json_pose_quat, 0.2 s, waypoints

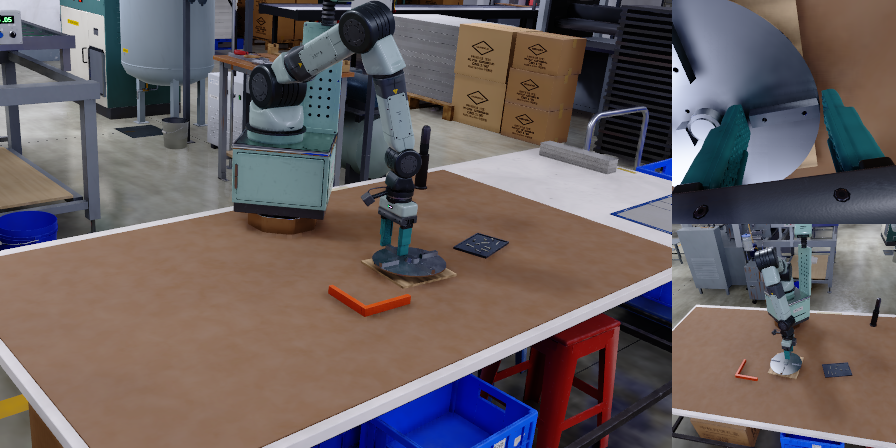R 202 312 40, -1 0 -100, -78 -63 0, 59. Camera 1976 261 739, -94 -5 -35, -8 99 7
{"arm": {"position": [0.202, 0.312, 0.040], "rotation": [0.001, 0.902, -0.431, -0.003], "gripper": 0.059}}

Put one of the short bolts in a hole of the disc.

{"arm": {"position": [0.201, 0.314, 0.053], "rotation": [0.001, 0.904, -0.427, -0.003]}}
